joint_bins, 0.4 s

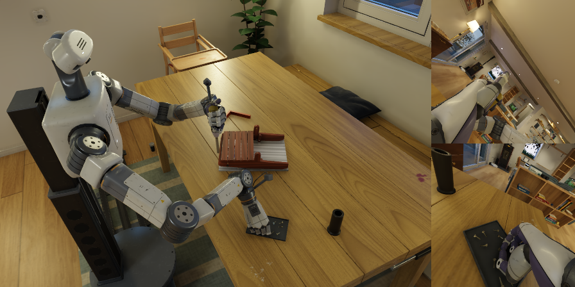R joints 56 40 -78 81 30 -93 136, 603 -336 -3, 21 1 -98, 7 -100 1, 0, tips 18 38 105, 19 51 107, 6 43 67, -10 40 59, -21 39 54. L joints 45 12 -43 95 129 -45 19, 445 -130 410, -71 -67 20, -70 67 -23, 0, tips 66 -95 79, 22 -52 89, 5 -47 84, -12 -44 80, -30 -49 77. Torso joints 681. Base. Camera 323 -1036 1037, 13 77 -63, 97 -23 -7

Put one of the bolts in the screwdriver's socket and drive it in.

130 130 130 133 129 123 127 0 128 129 128 128 128 128 128 129 126 128 128 127 128 129 127 128 128 128 129 128 128 128 0 128 128 128 128 128 128 128 128 128 128 128 128 128 128 128 128 128 128 128
